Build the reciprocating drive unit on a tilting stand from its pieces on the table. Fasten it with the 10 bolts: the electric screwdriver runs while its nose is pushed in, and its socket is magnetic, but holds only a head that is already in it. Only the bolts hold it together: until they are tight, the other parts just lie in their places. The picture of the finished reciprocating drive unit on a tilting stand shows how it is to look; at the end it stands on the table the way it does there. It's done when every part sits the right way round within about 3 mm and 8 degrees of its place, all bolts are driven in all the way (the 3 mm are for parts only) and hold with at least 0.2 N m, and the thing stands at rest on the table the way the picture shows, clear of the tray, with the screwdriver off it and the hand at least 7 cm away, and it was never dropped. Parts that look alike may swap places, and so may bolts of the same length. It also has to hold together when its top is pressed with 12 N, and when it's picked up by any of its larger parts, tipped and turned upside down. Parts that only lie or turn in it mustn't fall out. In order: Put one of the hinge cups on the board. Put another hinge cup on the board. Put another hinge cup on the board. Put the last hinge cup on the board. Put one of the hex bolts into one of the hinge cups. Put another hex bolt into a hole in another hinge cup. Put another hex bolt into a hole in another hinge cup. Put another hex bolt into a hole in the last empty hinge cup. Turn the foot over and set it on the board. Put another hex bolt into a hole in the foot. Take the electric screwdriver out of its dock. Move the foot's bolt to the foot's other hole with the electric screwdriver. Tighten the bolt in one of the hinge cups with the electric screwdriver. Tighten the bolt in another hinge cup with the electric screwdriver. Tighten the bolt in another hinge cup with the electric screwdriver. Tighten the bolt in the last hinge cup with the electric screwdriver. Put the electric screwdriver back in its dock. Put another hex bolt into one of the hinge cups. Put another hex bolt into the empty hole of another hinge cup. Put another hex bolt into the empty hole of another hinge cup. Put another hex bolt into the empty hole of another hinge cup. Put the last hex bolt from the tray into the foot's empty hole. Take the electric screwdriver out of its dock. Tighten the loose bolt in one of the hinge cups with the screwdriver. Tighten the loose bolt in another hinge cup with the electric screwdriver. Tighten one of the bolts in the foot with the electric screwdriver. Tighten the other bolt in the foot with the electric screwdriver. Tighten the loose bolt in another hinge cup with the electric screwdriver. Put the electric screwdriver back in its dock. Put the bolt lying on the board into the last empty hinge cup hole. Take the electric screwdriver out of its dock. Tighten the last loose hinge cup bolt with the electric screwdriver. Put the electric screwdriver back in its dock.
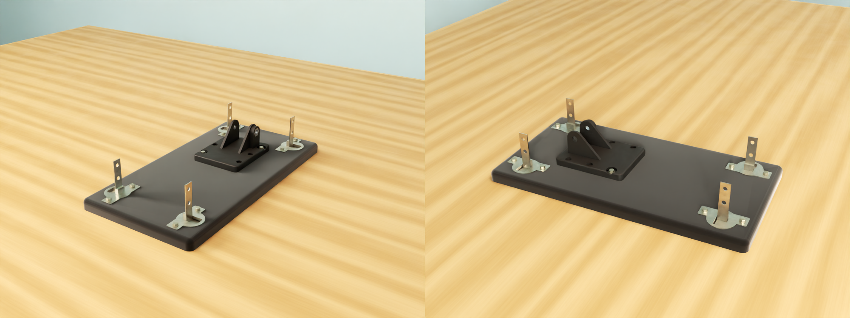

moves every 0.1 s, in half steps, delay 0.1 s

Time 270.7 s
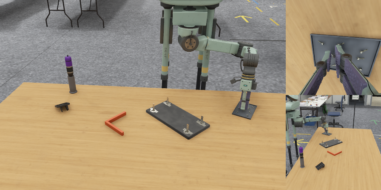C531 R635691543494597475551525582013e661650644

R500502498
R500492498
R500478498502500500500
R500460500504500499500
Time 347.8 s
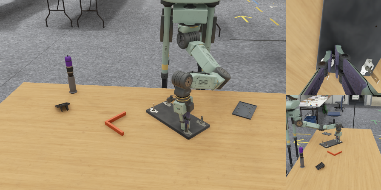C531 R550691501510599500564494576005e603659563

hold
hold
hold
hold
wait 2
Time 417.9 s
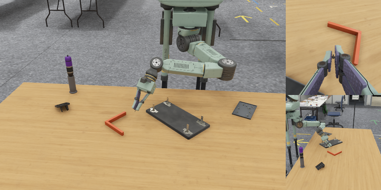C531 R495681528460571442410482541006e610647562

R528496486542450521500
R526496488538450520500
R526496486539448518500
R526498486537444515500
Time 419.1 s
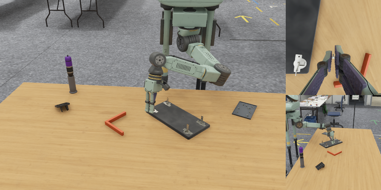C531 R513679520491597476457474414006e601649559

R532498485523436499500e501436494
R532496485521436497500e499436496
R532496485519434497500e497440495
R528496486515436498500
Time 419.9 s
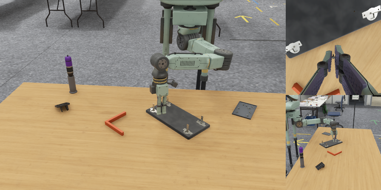C531 R524678514504600492539491408006e602631558

R527496484499436506500e517498506
R528498486497438505500
R528498486497436505500
R528500486497436505500
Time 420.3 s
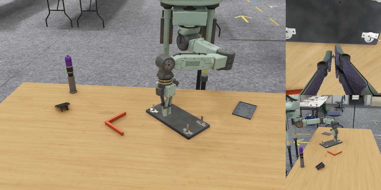C531 R530678510503600492579493440006e606631559

R529494484497436503500e515496508
R531494485497436503500
R531494485499436506500
R528494486499436506500
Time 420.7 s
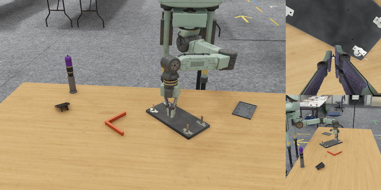C531 R537676507503600492598495481006e608631561

R528496486497436505500e513496505
R528496486497438503500
R531496485497436505500
R528498486499434506500e511502507
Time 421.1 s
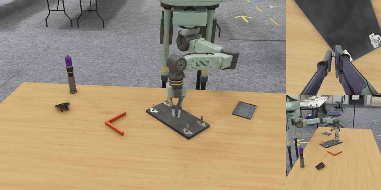C531 R542676505504600492598498520006e611631562

R526496486497434505500
R524494485497438505500
R524494485497440505500
R521510489499450504500
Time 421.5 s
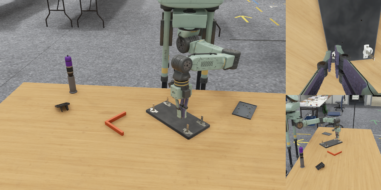C531 R547675501503600492576503565006e613632563

R515524491500464502500e506508501
R508538494500480502500
R502544499
R500542500
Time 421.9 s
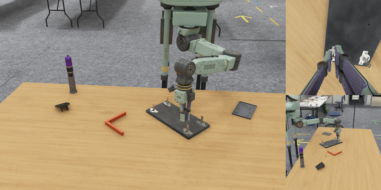C531 R549683501503600492568504574006e614635563

R500524498
R500508498
hold
hold
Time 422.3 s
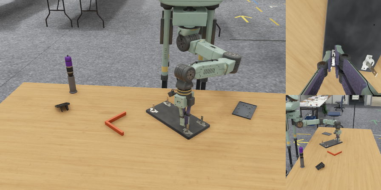C531 R549685500503600492568504573006e614637564

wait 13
R500502500
R502508499500500498500
R502512499
R502512499
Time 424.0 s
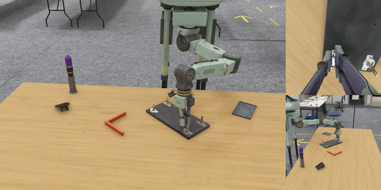C531 R549686500504600492568503574006e614638563

R502510499
R502508499
R500506500
R500506500
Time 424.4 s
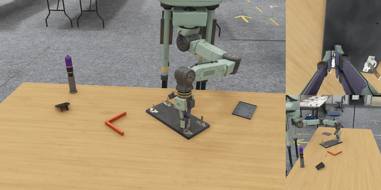C531 R549688500504600492568503573006e614639564

hold
R500504500
hold
R500504500
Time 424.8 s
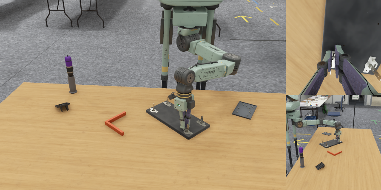C531 R549689500504600492568503573006e614639564

hold
R502502500
R500500500
hold
hold
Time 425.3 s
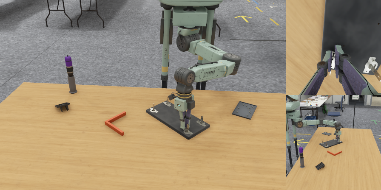C531 R549689500504600492568503573006e614639564

hold
hold
hold
hold
R502502500
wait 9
R500502502
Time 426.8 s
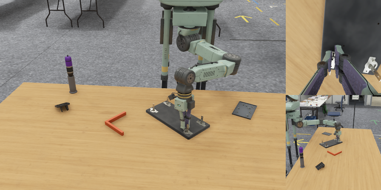C531 R550689500504600492568503573006e615639564

R498502501502498500500
R498504501
R498504501
hold
R498502501
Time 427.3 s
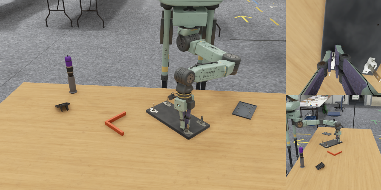C531 R549689500504600493567503574006e614640564

R500500502
hold
R502502500
R502504500
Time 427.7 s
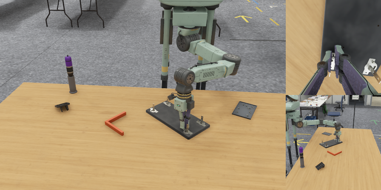C531 R549689500504600493567503574006e615640564

hold
R500504498
hold
R498504500
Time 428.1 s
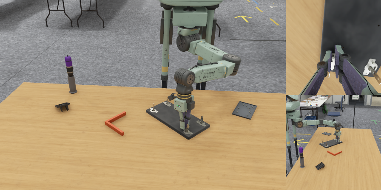C531 R549690500504600493567502574006e614640564

hold
R498502501
R500502500
R500504500
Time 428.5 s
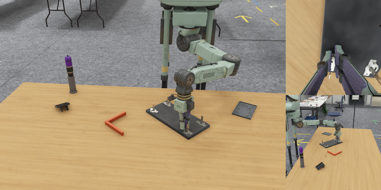C531 R549690500504600493567503574006e614640564

R500506500
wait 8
R500504500
hold
hold
hold
Re416704506
hold
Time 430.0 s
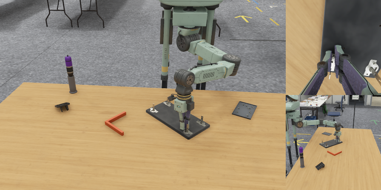C531 R548689500503600491569504572006e612647563

hold
hold
hold
hold
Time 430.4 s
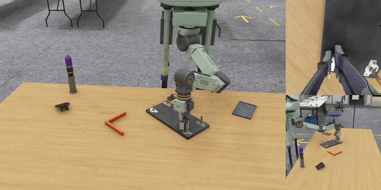C531 R549690500503600493567503574005e604666565

hold
R504504501500500498500
hold
hold
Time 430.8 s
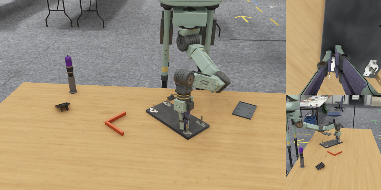C531 R549690500504600492568503574005e604666565

hold
hold
hold
hold
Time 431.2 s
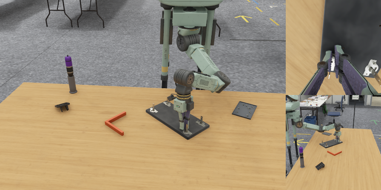C531 R549690500504600492568503574005e604666565

hold
hold
hold
hold
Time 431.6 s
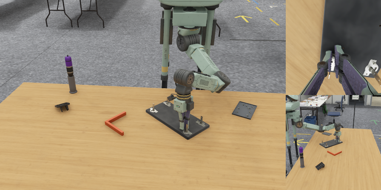C531 R549690500504600492568503574005e604666565

hold
hold
hold
hold
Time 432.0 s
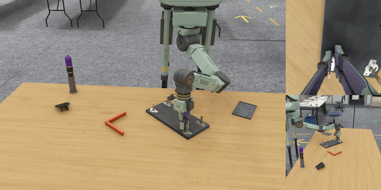C531 R549690500504600492568503574005e604666565

hold
hold
hold
hold
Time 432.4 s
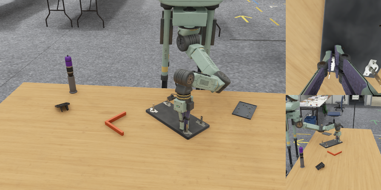C531 R549690500504600492568503574005e604666565

hold
R504506501502500499514
R504506501502500499504
hold
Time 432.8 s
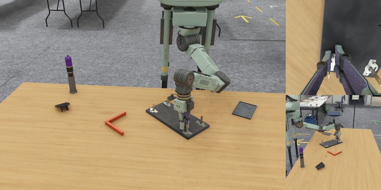C531 R549691501504600493568502574009e604666565

R500500498
R499498498e509486498
R498484500e516470496
R500468500e518454494
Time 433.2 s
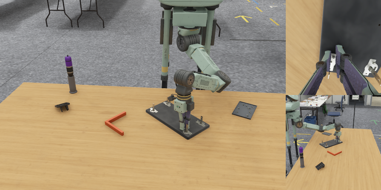C531 R549689500505600493568502574010e605663564

R500446500e519438490
R502432500500500500505e521420489
R515434508500496502500e532420497
R531448516500494502500e546428513
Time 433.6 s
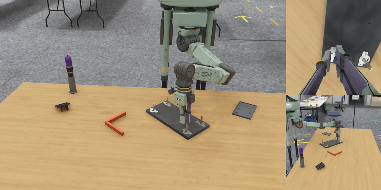C531 R550678501505600493567502574016e610649562

R556472530501490502496e572438532
R576496541501486502500e589446549
R597510549503482503500e601446568
R605508551503482503500e598436580
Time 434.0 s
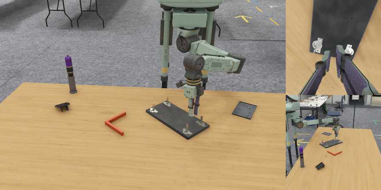C531 R567675509504600494559503581012e627637571

R603508552503482505500e587446583
R601510552503480503500
R595512550503482503500e563504577
R597508551503482503500
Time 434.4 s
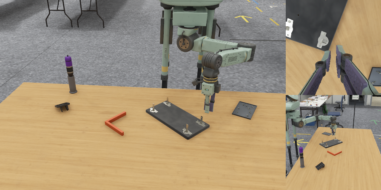C531 R588678520502600496547503588012e643630588

R599512551503482503500
R596510546502482500500
R595514548502482500500e542510580
R597514551504482501500
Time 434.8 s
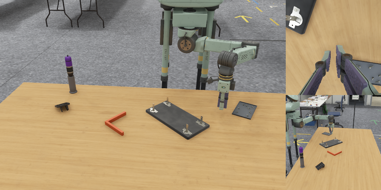C531 R608680530501600497535503593012e654634605

R595512548504482501500
R596514546504482501500e526510577
R598510547502482500500
R595508550502482500500
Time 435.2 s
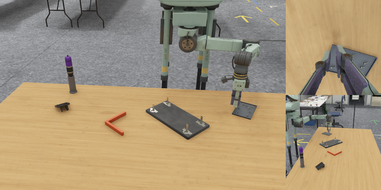C531 R628682539500600499523501597012e660636621

R587508546502484500500
R574514541504486501500e509506556
R551522527502490500500
R527528515502494500500
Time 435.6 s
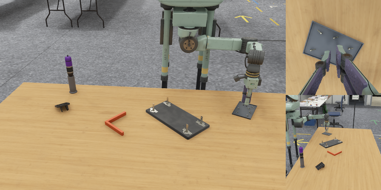C531 R640685546500600500515500599012e662638633

R509524504
R503518503
R500510500
hold
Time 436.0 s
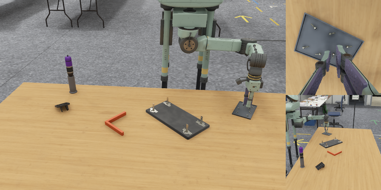C531 R642689547499600501514500599012e662640634

hold
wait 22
R501504502
R501510502
R501516502
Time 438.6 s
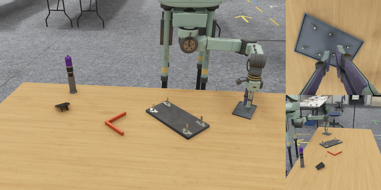C531 R642690547500600501514500599012e662641634

R500520502500502500500
R502518500
R502514500
R502508499
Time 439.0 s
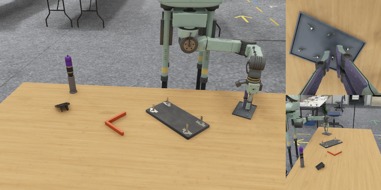C531 R642693547500600501515499599012e662643635

R500504500
R500504498500500500494
R500504500500500500494
R500504500500500500489
